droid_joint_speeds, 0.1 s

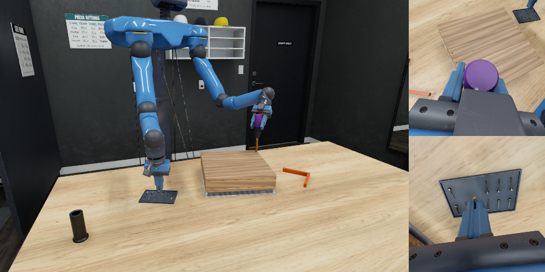R joints 29 32 57 3 -98 -162, 526 -453 818, -11 13 -99, -74 -67 0, 2. L joints 3 29 80 48 -93 -68, 646 77 998, 21 -74 -64, -97 -26 -1, 41. Torso joints 704. Base. Camera 1286 -963 1317, -67 68 -30, 72 70 -1

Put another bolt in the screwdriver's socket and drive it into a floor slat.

[-0.01, -0.01, 0.04, 0.00, -0.02, 0.01, 0.97, 0.00, 0.00, 0.00, 0.00, 0.00, 0.00, 0.67, 0.000, 0.000, 0.000, 0.00]
